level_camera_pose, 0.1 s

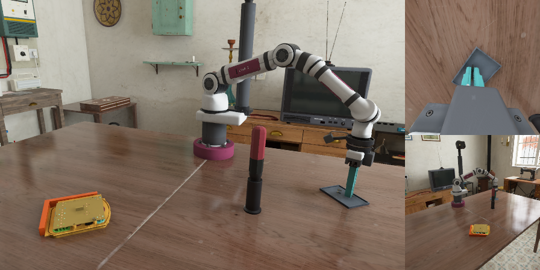R 447 398 725, 0 100 0, -65 0 -76, 6. Camera 416, 1 30 95, 100 -2 0
R612600431500600500435500424006

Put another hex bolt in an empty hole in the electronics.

R609595429499600500437499422000
